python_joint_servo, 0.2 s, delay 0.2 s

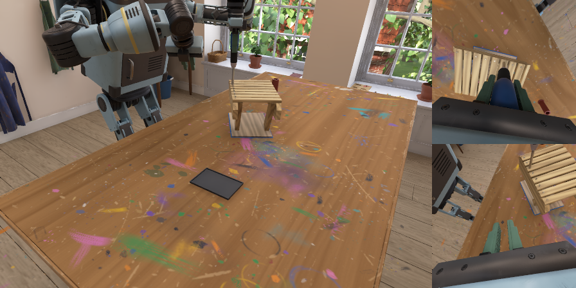R joints 97 43 -70 96 -61 88 115, 446 -130 317, -31 54 -78, 87 50 0, 15. L joints 98 36 -63 110 90 -113 -72, 438 167 330, 0 0 -100, -60 80 -1, 36. Torso joints 471. Base. Camera 1076 -859 563, -50 71 -50, 81 58 2
right.servo_j([1.697, 0.746, -1.226, 1.677, -1.066, 1.535, 2.001])
right.gripper.move(0.015)
left.servo_j([1.715, 0.630, -1.094, 1.915, 1.569, -1.970, -1.248])
left.gripper.move(0.036)
torso.move(0.471)
base.move(0.000, 0.000, 0.000)

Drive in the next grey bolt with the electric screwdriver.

right.servo_j([1.697, 0.747, -1.225, 1.679, -1.066, 1.534, 2.002])
left.servo_j([1.788, 0.635, -1.131, 1.896, 1.626, -1.953, -1.246])
left.gripper.move(0.000)
